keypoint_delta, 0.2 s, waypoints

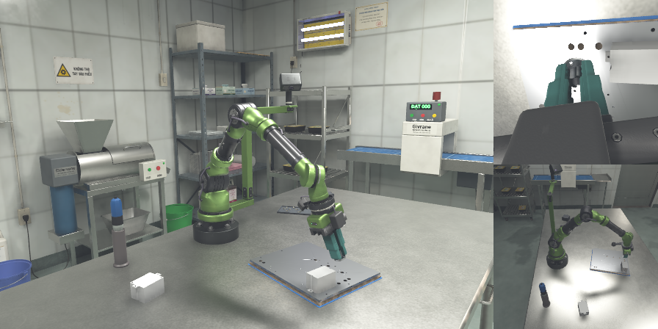R 233 405 920, 32 95 -1, -73 24 -64, 14. Camera 1259, 0 18 98, 100 2 0

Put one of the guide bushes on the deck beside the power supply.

R552529534421520498451504506
